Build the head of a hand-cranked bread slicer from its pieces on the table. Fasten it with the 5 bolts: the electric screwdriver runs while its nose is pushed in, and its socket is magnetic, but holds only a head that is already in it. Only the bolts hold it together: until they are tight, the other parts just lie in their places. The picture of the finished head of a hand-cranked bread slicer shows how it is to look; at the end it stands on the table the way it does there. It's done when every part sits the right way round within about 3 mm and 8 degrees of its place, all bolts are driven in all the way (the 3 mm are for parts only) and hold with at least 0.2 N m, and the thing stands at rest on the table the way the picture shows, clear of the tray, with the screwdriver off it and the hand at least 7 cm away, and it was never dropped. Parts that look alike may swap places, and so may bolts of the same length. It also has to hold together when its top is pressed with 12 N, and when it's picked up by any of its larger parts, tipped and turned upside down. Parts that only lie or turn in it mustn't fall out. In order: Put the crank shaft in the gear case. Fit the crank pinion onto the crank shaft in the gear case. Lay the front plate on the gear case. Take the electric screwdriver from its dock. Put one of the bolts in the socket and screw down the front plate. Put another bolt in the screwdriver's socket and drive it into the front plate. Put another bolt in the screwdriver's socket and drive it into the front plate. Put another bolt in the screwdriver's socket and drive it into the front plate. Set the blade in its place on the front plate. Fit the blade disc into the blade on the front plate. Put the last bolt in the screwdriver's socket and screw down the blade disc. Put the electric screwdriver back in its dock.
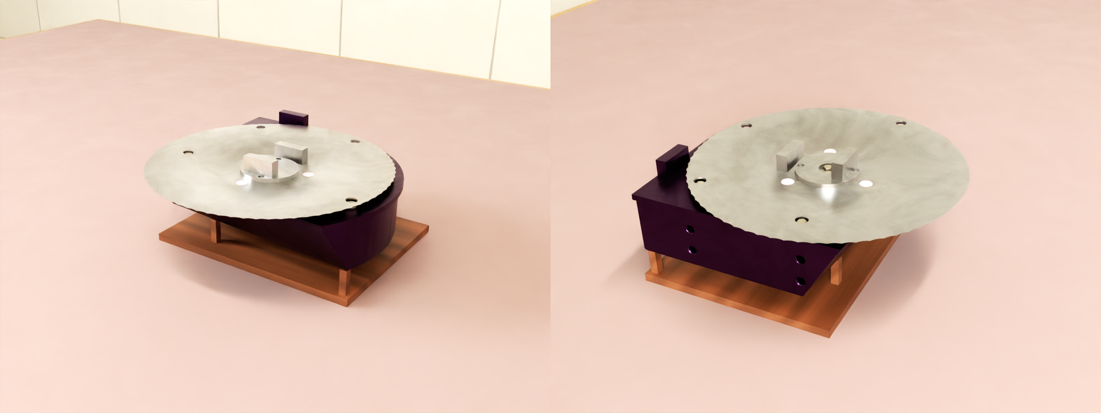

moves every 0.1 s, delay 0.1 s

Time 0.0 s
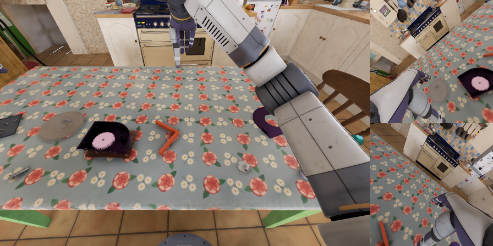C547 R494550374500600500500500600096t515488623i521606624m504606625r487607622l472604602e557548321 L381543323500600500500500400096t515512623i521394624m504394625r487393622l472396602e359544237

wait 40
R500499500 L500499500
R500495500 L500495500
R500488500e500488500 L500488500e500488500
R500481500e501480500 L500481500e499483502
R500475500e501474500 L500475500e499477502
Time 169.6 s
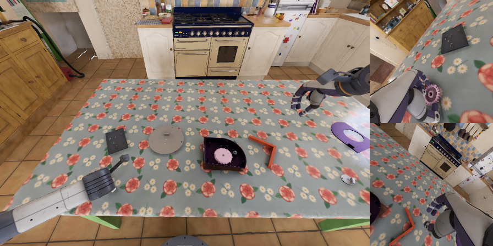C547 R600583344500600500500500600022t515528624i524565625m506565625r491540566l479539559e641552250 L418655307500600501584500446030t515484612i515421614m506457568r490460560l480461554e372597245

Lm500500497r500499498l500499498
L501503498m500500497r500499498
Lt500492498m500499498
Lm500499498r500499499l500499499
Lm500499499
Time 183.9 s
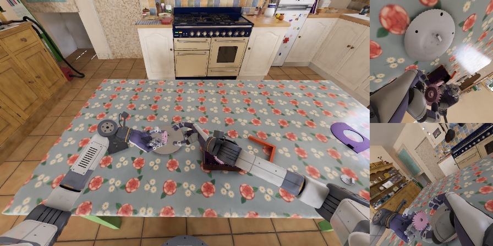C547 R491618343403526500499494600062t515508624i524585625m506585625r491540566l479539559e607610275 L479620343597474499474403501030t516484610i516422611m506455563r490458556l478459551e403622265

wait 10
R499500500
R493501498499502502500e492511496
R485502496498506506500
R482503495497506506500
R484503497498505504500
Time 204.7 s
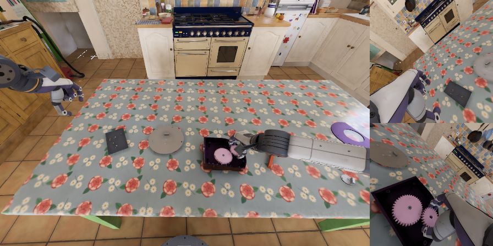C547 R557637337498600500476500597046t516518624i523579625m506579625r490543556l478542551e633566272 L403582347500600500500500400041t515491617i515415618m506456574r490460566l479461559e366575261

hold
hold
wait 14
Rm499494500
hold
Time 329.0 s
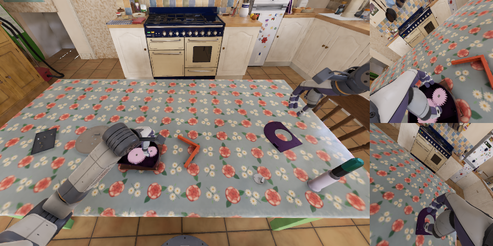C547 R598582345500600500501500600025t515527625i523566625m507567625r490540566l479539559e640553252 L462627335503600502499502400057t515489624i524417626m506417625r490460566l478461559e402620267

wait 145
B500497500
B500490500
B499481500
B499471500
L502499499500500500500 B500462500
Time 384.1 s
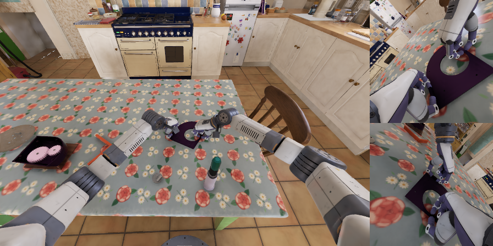C547 R521656370500600500410500543000t517536605i518558607m506544566r490542559l479541553e594597299 L483655376500600500451500413009t517469606i518436608m506455562r490456556l478458551e420615290

hold
Rl500499501
Rr500500501
hold
hold
hold
hold
hold
hold
hold
hold
hold
Rt500502500
Ri500497499
hold
hold
hold
hold
hold
hold
hold
hold
hold
hold
hold
Lt504483492
hold
hold
hold
hold
hold
hold
hold
hold
hold
hold
hold
hold
hold
hold
hold
hold
hold
Ri501497498
hold
hold
R501503501
hold
Ri500497499
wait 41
Ri501497498
hold
hold
Rt499501501
hold
hold
hold
hold
hold
hold
hold
hold
hold
hold
hold
hold
hold
hold
hold
hold
hold
hold
hold
hold
hold
hold
hold
hold
hold
hold
hold
hold
Ri500497499
hold
hold
Rt500501500
Rt501502500i500498500
hold
hold
hold
hold
hold
hold
hold
hold
hold
hold
hold
hold
hold
hold
hold
hold
hold
hold
hold
hold
hold
hold
hold
hold
hold
hold
Ri500499500m500500501
Rt501499500i500501500m500499503r500500502l501500502
Rt500497501i499503501m500498504r500501504l501499504
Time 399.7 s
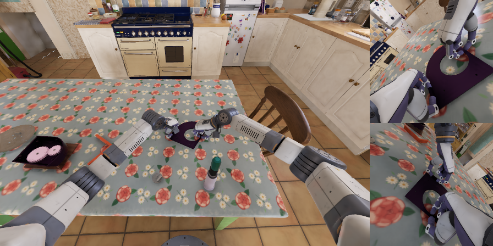C547 R521656370500600500410500543000t517536605i519557607m506544566r490542560l478540554e594597299 L483655376500600500451500413009t517469606i518436608m506455562r490456556l478458551e420615290

Rt500496501i499504501m500498505r500499506l500500503
Rt500496502i499505502r500498504l500500503
R501502501m500500502r500498503l500500502
Rt500495502i498508503m500501501
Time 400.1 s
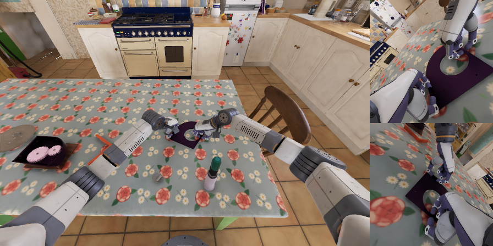C547 R522657370500600500410500543001t517534605i519558606m506542572r490541565l478540558e594597299 L483655376500600500451500413009t517469606i518436608m506455562r490456556l478458551e420615290

R500501501i498508503m500501501
R501501501t500494501i498508502m500501501
R502502501t500495501i499507502m500501501
Rm500501501
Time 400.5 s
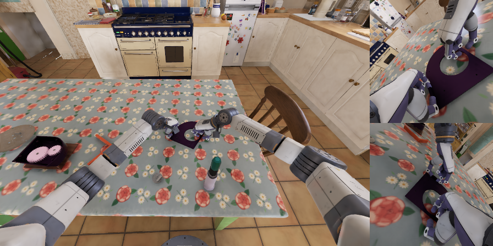C547 R522656370500600500410500543008t518530606i518564607m506543573r490540566l479539559e595597299 L482655376500600500451500413009t517469606i518436608m506455562r490456556l478458551e420615290

R501503500t500498500i500503501
Rt500504499i500497499m500500499r500501499l500500499
Rt500508497i501492497m500500497r500500497l500500497
Rt501510497i502490497l501500497
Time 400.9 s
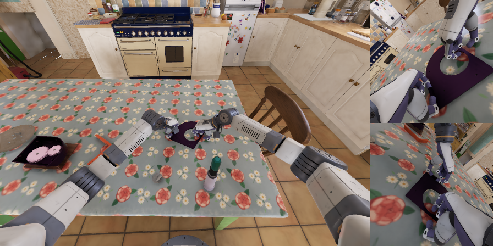C547 R522656370500600500410500543011t517529606i518565607m506543573r490540566l478540559e595597298 L483655375500600500451500413009t517470606i518436608m506455562r490456556l478458551e420615290

Rm500500497r500500497
Rt500496502i499504502m500500502r500500502l500500502
Ri498506503m500500504r500500502l500500502 Lt504483492
hold
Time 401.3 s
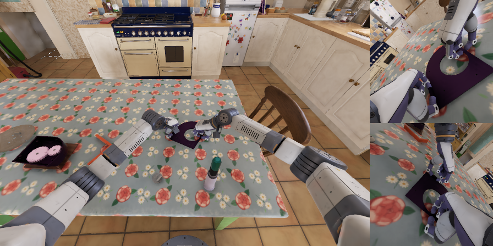C547 R522657369500600500410500543002t518534605i519560605m506543572r490540564l479539557e595597298 L483655375500600500451500413009t517469606i518436608m506455562r490456556l478458551e420615290

R500502501t499496502i498506504r500500501l500500501
Rl500500501
R500502501t500497501
R500502501t500497501i499505503
R500502501t500501500i500500501
R500501501t500504499i500497499m500500498r500501498l501500499
Rt501507498i501495498m500500497r500500497l501500497
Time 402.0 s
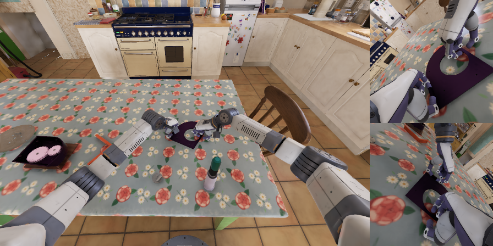C547 R522656370500600500410500543009t518529606i518563607m506543574r490540566l478539559e595597298 L482655376500600500451500413009t517469606i518436608m506455562r490456556l478458551e420615290

Ri501495498m500500497
Rt500504499m500500497r500500497
Rt500502499i500497499m500500497r500500497l500500498
Rt500502499i501496499m500500497l500500498
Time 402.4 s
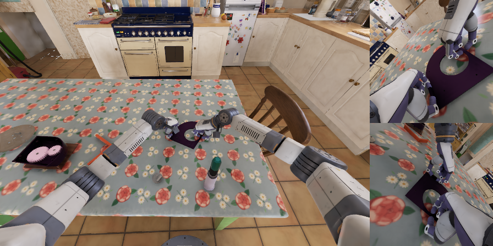C547 R522656370500600500410500543001t518536605i518560606m507543571r490540563l479539556e595597298 L483655375500600500451500413009t517470606i518436608m506455562r490456556l478458551e420615290

R501501500m500500497r500500497l500501498
Rt500502500i501495499m500500497r500500497l500501498
R501502500m500500497l500501498
Rm500500497r500501498l500501498
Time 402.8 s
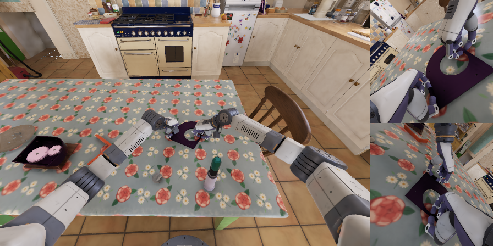C547 R522656370500600500410500543000t518537604i519559607m507543567r490540559l479540554e595597298 L483655375500600500451500413009t517470606i518436608m506455562r490456556l478458551e420615290

Rt500501500i500497499l500501498
Rt500503499i500495498m500501498r500501499
Rr499501499
Ri501495498m500501499
Rm500501499r500501499
Rr500501499
hold
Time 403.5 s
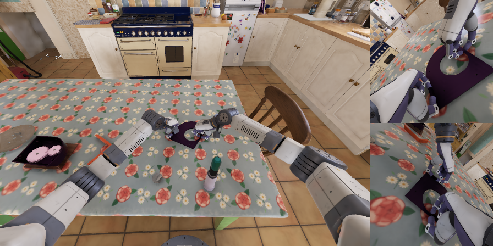C547 R522656370500600500410500543000t518537605i519559607m507545563r490542556l478542551e595597298 L483655375500600500451500413009t517470606i518436608m506455562r490456556l478458551e420615290

Rr500501499
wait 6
Re484531484
hold
Rt501504499i501495498
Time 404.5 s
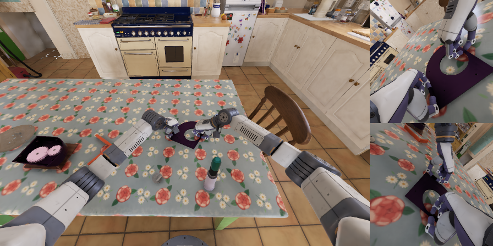C547 R522657370499600500410499543000t518538605i519558607m507545563r490543556l478542551e592602296 L483655375500600500451500413009t518470606i518436607m506455562r490457556l478458551e420615290

R501502500t500501500i500497499m500500501r500500501
Rm500499502r500500502l500499501
Rm500499503r500499503l500499502
hold
Rm500500502
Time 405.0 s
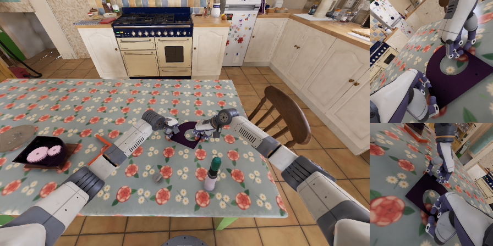C547 R522657370500600500410500543000t518538605i518558607m507544565r490542558l478541552e590605295 L483656375500600500451500413009t518469606i518436607m506455562r490456556l478458551e420615290

hold
Rr500500501l500500501
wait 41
R501501500 L500501500
R501497500 L500498501
R501492500 L500493501
R501485500 L499484501t503483492
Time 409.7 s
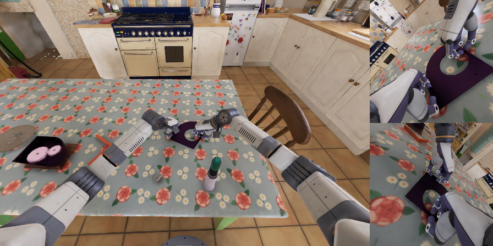C547 R522656369500600500410500543000t518538605i518558607m507544566r490542559l478541554e591605294 L483655375500600500451500413009t518469607i518436607m506455562r490456556l478458551e420615289

R500477500i501496499 L498476501
R499468499 L498468501
R499462500 L498463501
R500460502t500503499 L498460500
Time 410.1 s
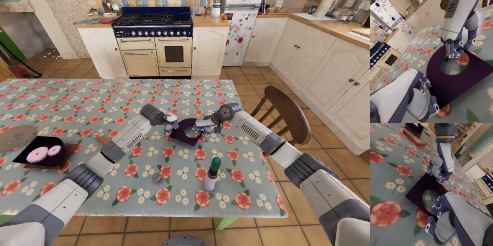C547 R522647369500600500410500543000t518538605i519558608m507544566r490542559l478541554e592602296 L482647375500600500451500413009t519469607i518436608m506455562r490456556l478458551e419613291

R501464503 L498463499
R501471501i500496498 L499469499t501484491
R501479500 L500477499
R501489500 L500488500
